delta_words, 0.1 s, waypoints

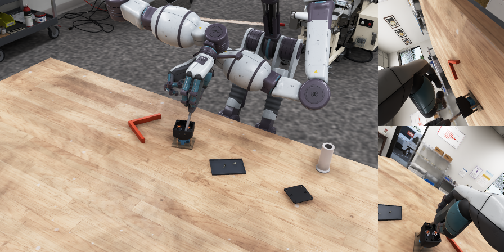R 33 770 1291, -21 93 -31, -48 -38 -79, 24, tips 17 33 153, 35 78 154, 8 77 154. L -13 820 1431, -3 28 -96, 100 -6 -5, 1, tips 24 -42 134, 27 -74 135, 8 -54 93. Base. Camera 1699, 1 56 83, 100 -3 0

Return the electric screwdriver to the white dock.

R right 5 up 8 away 7 tipnear 1 tipleft 1 close 16t505532489i497484495m499485493 L down 1 open 1t500500500i500500500m500500500 B500500500
